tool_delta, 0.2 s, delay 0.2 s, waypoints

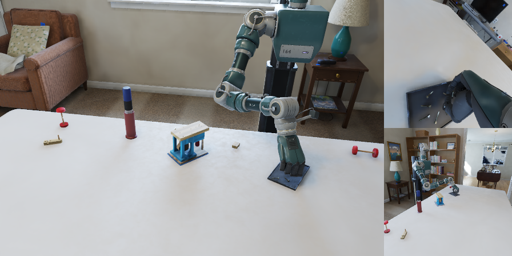R 342 645 797, 4 99 11, 16 10 -98, 0, tips 18 40 106, 19 53 108, 7 43 71, -10 41 63, -22 40 57. Base. Camera 662, 1 51 86, 100 -1 0

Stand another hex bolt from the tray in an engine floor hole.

R501499483500500499501t500500499i501498500m500500500r500500500l500500500 B500500500
